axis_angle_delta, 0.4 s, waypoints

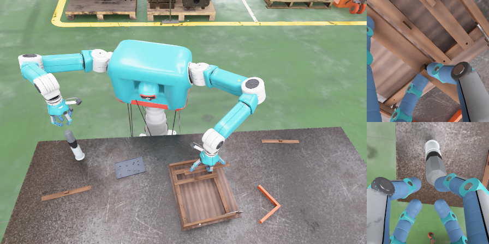R 443 -293 271, 0 0 -100, 92 -39 1, 26, tips 0 -20 123, 20 0 123, 0 20 123, -20 0 123. L 473 371 134, -1 1 -100, -92 -40 1, 2, tips 0 8 122, 76 0 122, 0 -7 122, -83 0 119. Base. Camera 1057 310 1105, -65 -7 -76, -16 99 4

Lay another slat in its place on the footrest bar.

right position: 0.0 0.0 0.0; rotation: 0.04 0.12 0.99 0.5; gripper: 2.7; index: 0.0 0.0 0.0; middle: 0.0 0.0 0.0; ring: 0.0 0.0 0.0
left position: 6.1 0.1 0.1; rotation: 0.03 0.04 1.00 0.5; gripper: 0.0; thumb: 0.0 -1.1 -0.7; index: 0.0 0.0 0.0; middle: 0.0 1.7 -1.1; ring: -0.3 0.0 -0.2
base: 0.0 0.0 0.0
